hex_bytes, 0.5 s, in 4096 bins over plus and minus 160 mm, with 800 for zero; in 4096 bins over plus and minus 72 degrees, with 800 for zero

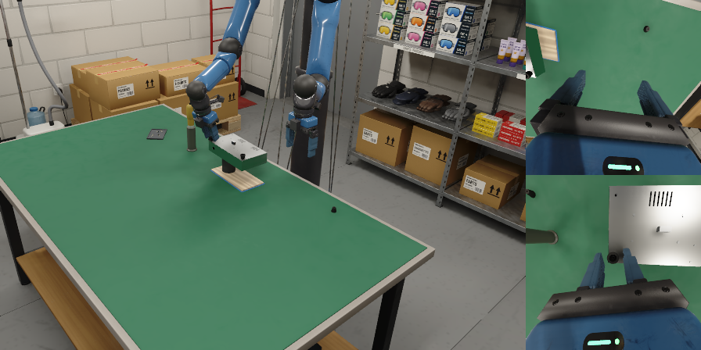R -180 804 1787, 22 94 27, 77 0 -64, 35. L 155 714 1507, 0 100 0, 67 0 -74, 94. Base. Camera 965, 2 48 88, 100 -3 0

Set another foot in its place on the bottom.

7F880375F7C26FB80D9E3800800800800800800000800800800
